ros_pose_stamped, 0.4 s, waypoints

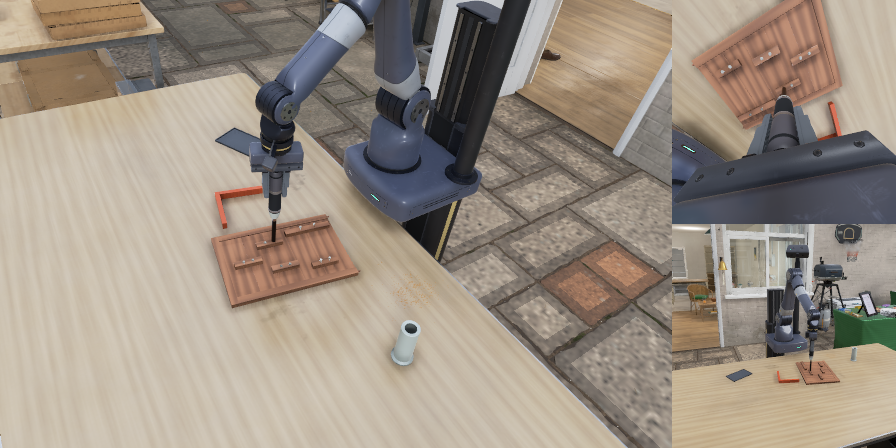R 454 54 942, 2 -1 -100, 94 -34 3, 30. Base. Camera 844 817 1641, -44 -59 -68, -84 54 8
pose: {position: {x: 0.4538, y: 0.0538, z: 0.9421}, orientation: {x: 0.818, y: 0.575, z: 0.007, w: 0.012}}
gripper: {position: 0.0297}
base: {forward: 0.0000, left: 0.0000, turn_left: 0.000}

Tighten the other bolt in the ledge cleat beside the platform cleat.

pose: {position: {x: 0.4182, y: 0.0733, z: 0.9379}, orientation: {x: 0.811, y: 0.570, z: 0.057, w: 0.122}}
gripper: {position: 0.0008}
base: {forward: 0.0001, left: -0.0001, turn_left: 0.000}
